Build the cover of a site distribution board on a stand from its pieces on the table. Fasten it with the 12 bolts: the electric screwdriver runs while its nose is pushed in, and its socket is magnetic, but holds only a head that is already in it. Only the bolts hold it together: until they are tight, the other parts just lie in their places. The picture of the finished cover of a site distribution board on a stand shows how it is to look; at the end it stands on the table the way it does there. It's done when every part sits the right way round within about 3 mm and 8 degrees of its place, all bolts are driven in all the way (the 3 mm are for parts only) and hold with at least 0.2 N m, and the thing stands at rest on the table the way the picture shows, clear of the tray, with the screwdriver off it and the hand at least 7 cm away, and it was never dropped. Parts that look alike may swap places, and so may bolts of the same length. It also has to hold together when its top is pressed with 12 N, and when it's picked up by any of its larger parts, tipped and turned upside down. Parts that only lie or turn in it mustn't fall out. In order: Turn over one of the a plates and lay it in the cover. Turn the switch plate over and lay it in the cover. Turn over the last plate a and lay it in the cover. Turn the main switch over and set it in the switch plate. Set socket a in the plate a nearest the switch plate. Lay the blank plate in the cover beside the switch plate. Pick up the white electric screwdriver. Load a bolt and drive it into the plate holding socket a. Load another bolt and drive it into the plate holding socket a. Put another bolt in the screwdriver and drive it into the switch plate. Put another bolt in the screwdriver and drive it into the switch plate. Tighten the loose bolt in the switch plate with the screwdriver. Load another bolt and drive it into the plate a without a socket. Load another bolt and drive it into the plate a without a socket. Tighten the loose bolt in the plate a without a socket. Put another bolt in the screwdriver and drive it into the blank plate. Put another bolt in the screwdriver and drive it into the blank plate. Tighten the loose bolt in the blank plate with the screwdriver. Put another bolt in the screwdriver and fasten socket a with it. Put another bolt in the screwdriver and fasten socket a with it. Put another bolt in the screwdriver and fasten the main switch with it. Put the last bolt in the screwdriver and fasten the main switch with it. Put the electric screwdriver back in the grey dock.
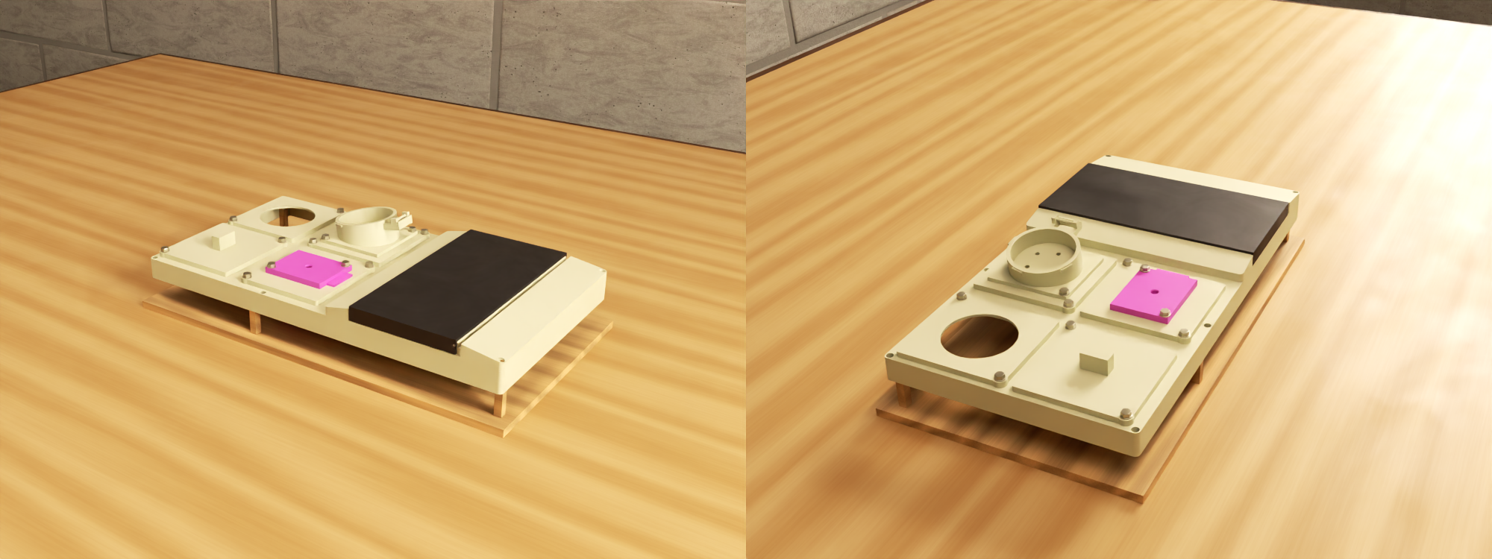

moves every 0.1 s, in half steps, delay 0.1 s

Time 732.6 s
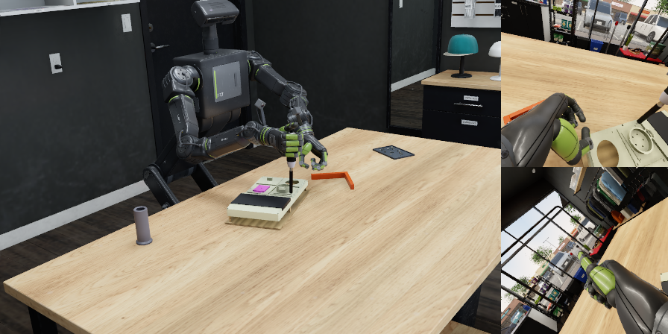C519 R538624671598500481481500402000t566595580i522540576m505536573r489535572l471545576e437650746 L540664710464569438409487539002t518466606i519441608m507456574r490460566l479461559e534625827

R500500504
R500500504
R499500503
hold
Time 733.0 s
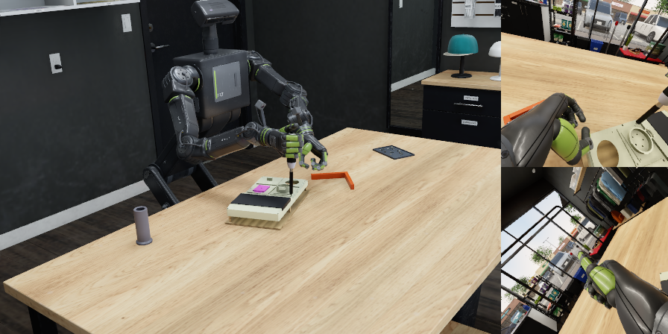C519 R538625671598500481481500402000t566595580i522540576m505536573r489535572l471545576e437651746 L540664710464569438409487539002t518466606i519441608m507456574r490460566l479461559e534625827

hold
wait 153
L500498507
R500498504 L507496515
L517498525502498499500e526494515
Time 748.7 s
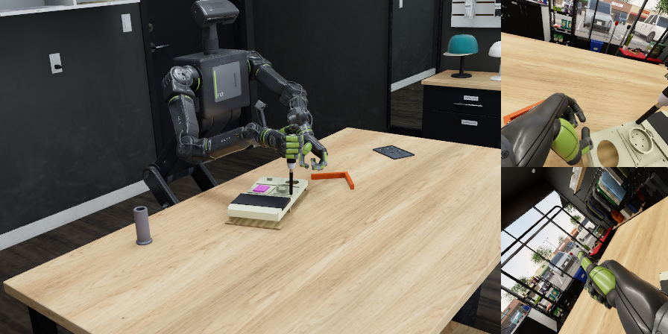C519 R538625671598500481481500402000t566595580i522540576m505536573r489535572l471545576e438651747 L540664711464569438409487539002t518466606i519441608m507456574r490460566l479461559e536626828

R499500503 L530500538505498497500
R499504503 L541504552507498496500e545494536
R499506503m500502494 L552506566510498496500
R499508503 L562506577511496495500
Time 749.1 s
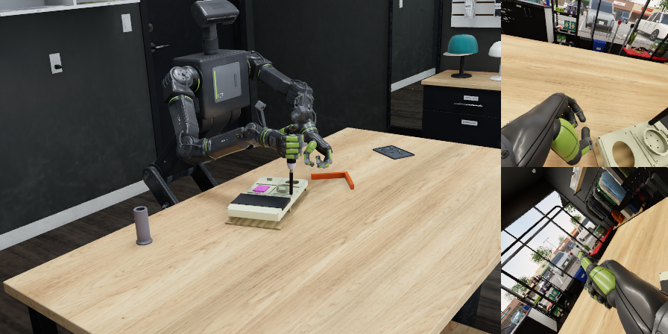C519 R538626671598500481481499402000t566595580i522540576m505536573r489535572l471545576e438651746 L546665718466572439408488537002t518466606i519441608m507456574r490460566l479461559e543625833

L564504578511496495500
R498508501 L563500576510496494500e547492558
R498508501 L562502577510496494500
L562506577511496495500
